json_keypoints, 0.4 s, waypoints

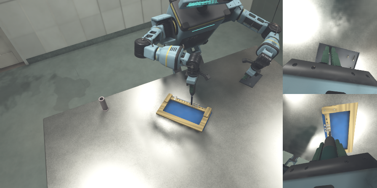R 538 -270 189, 1 0 -100, 72 -69 1, 36. L 476 176 25, -31 -16 -94, -47 88 0, 8. Base. Camera 1320 -745 1197, -65 14 -75, 33 93 -12
{"right": {"points": [537.0, -270.9, 308.6, 518.1, -251.2, 188.4, 558.8, -289.8, 188.8]}, "left": {"points": [512.6, 195.4, 137.2, 469.4, 188.3, 24.6, 482.3, 164.0, 24.6]}, "base": [0.0, 0.0, 0.000]}

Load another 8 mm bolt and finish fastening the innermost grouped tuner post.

{"right": {"points": [536.7, -271.1, 304.9, 530.9, -263.8, 184.9, 545.4, -277.6, 185.0]}, "left": {"points": [512.1, 193.9, 129.4, 468.6, 187.5, 16.8, 482.1, 162.0, 16.8]}, "base": [-0.1, -0.2, 0.000]}
